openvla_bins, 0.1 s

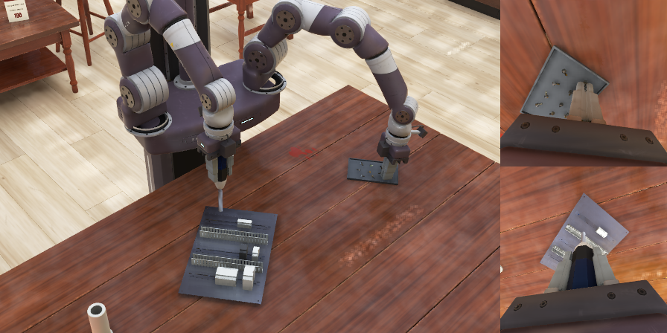R -74 14 1561, -1 77 63, 79 -39 48, 33. L 401 23 1861, -8 79 61, 26 61 -75, 2. Base. Camera 1218, 1 -77 -64

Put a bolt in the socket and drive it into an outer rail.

128 128 128 128 128 128 1 128 127 127 128 128 128 1 128 128 128
